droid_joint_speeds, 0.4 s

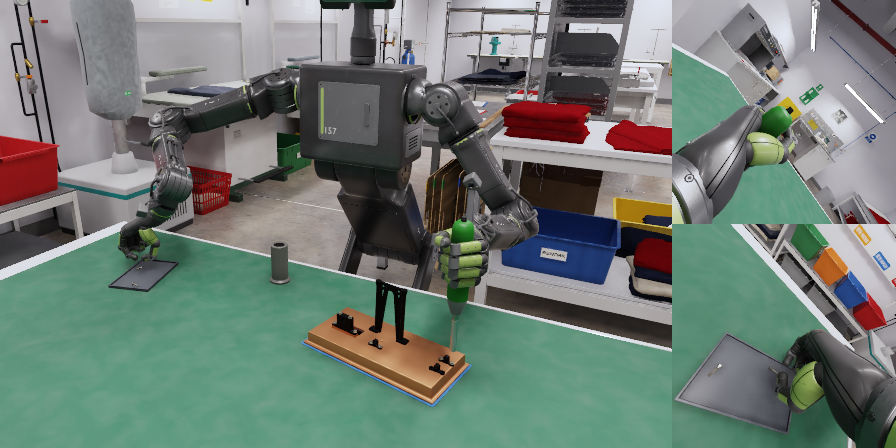R joints 60 56 -83 102 40 -98 127, 453 -371 19, 0 1 -100, 21 -98 -1, 3, tips 18 34 106, 18 60 108, 6 44 74, -10 40 66, -21 39 60. L joints 2 37 2 107 -22 -17 144, 569 366 242, 85 -52 6, -51 -85 -12, 0, tips 35 -63 103, 20 -36 70, 6 -35 70, -9 -31 65, -21 -30 63. Torso joints 389. Base. Camera 1270 567 562, -83 -42 -36, -46 89 1

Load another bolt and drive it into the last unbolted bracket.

[-0.05, -0.07, -0.03, -0.10, -0.07, 0.08, -0.02, 0.97, 0.000, 0.000, 0.000, 0.000, 0.000, 0.000, 0.000, 0.000, 0.000, 0.000, 0.000, 0.000, 0.000, 0.000, 0.000, 0.00, 0.00, 0.00, 0.00, 0.00, 0.00, 0.00, 1.00, 0.000, 0.000, 0.000, 0.000, 0.000, 0.000, 0.000, 0.000, 0.000, 0.000, 0.000, 0.000, -0.001, 0.000, 0.002, 0.000, 0.000, 0.000, 0.000]
